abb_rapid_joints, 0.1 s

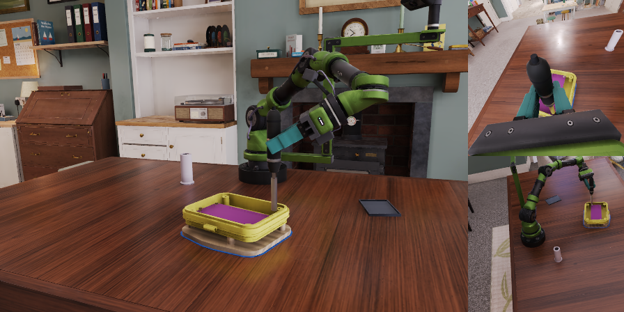R joints -54 54 -29 57 -73 120 -108, 462 180 208, 16 -85 -50, -98 -19 0, 30. Camera 1210 401 343, -90 -38 -20, -38 92 -2
MoveAbsJ [-54.2,54.1,-29.0,57.2,-73.0,119.9,-108.0], vmax, fine, tool0;
g_MoveTo 29.8;

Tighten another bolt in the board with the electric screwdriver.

MoveAbsJ [-54.2,54.1,-29.0,57.1,-73.1,119.9,-108.0], vmax, fine, tool0;
g_MoveTo 0.2;
